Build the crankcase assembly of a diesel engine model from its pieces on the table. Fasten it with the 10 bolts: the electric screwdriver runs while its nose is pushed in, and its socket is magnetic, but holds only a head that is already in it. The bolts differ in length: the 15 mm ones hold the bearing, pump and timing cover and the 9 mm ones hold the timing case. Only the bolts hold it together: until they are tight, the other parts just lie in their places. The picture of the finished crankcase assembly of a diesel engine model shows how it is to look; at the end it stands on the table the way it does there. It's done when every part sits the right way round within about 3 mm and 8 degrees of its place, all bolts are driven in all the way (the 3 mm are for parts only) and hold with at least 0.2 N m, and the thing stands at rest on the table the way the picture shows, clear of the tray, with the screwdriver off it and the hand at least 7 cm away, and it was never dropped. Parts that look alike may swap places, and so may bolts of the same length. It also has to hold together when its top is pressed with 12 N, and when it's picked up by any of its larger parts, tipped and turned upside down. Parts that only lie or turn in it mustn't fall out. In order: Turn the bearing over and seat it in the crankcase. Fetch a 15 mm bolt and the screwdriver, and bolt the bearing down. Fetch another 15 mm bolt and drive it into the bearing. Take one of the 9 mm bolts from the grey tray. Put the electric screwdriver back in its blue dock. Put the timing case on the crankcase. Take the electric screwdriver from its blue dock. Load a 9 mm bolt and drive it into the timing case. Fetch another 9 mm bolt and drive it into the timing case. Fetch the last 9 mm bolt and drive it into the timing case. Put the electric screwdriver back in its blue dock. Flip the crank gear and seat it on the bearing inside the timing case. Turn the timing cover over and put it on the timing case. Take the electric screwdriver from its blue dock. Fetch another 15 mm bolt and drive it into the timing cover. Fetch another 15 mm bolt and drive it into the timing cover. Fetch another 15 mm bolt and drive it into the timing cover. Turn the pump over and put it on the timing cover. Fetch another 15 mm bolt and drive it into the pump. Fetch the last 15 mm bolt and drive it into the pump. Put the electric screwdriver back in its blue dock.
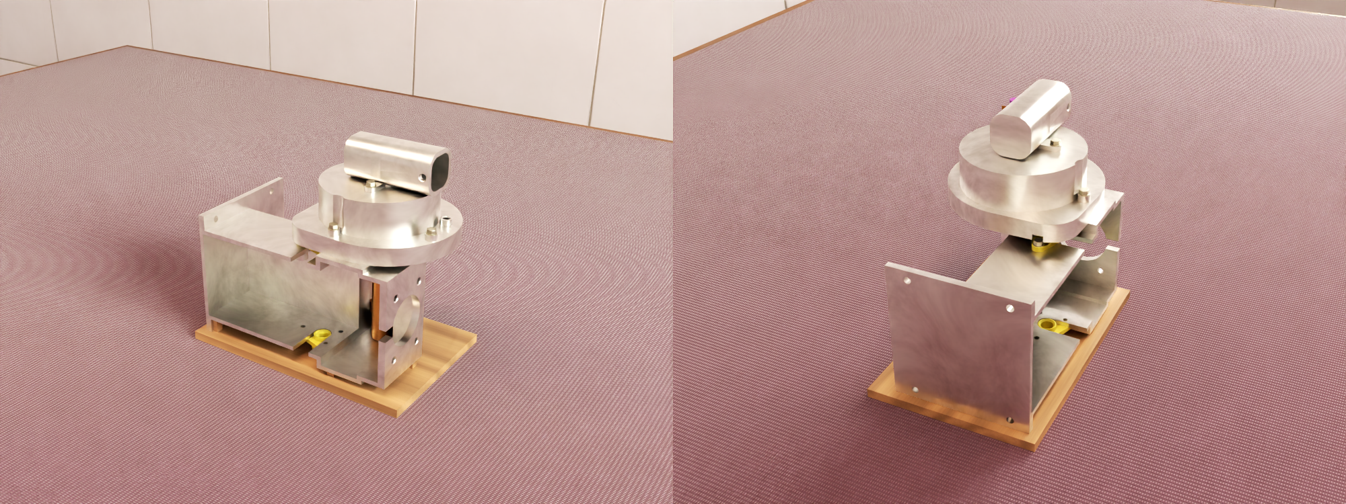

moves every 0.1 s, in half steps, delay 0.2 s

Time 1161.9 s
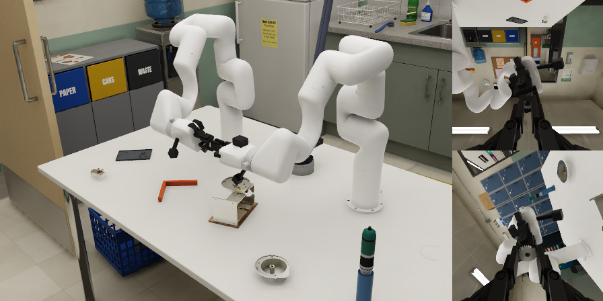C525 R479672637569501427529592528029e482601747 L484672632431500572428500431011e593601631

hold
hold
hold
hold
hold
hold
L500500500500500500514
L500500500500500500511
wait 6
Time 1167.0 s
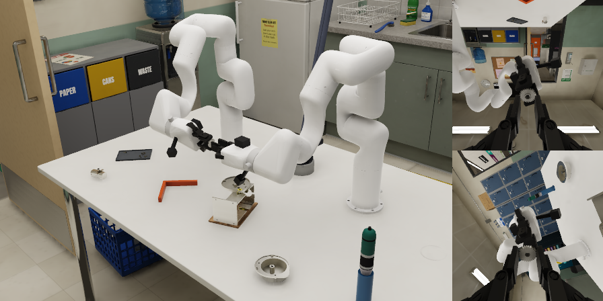C525 R476672640569501427528592528029e482601748 L487672629431500572428500431022e594601630

R504520510497494545500 L539534429475502480497
R521528500497490561500 L537544418464502470500
R529532491498488571500 L536554416460502463500
R533534490497484574500 L536556413457502463500
R538536489499478575500 L539560408456502461500
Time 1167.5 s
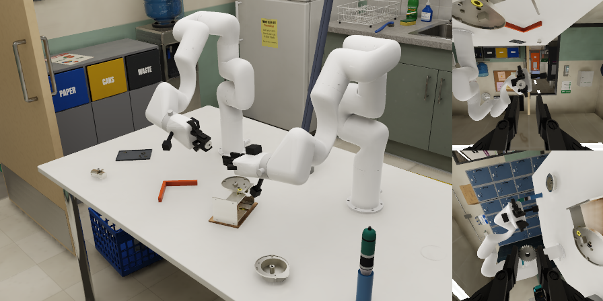C525 R477678643567528431487596525029e490599753 L497681610435531569427498432023e597600630

R535536488502474572500 L539560414456502461500
R536534490502470570500 L536560413456502461500
R535534491504464568500 L536558413456504461500
R533534490507460566500 L538558412456504461500
R535534488508456564500 L538558409456504461500
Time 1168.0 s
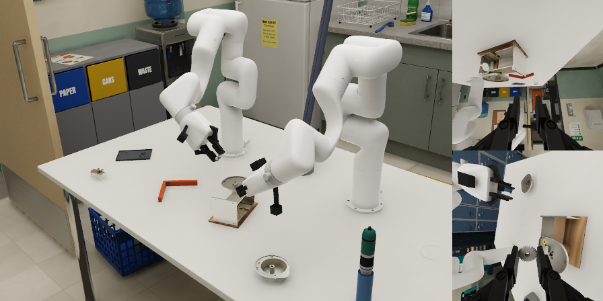C525 R485686641554563445432572516029e497598756 L506695588451570552425496434024e595601628

R533532490511454562500 L538558409456504461500
R535534491516450558500 L536556410456504461500
R532532491519448552500 L537554415458504460500
R536534493522446550500 L536556422460504463500
R533532493524444546500 L526554435467504471500
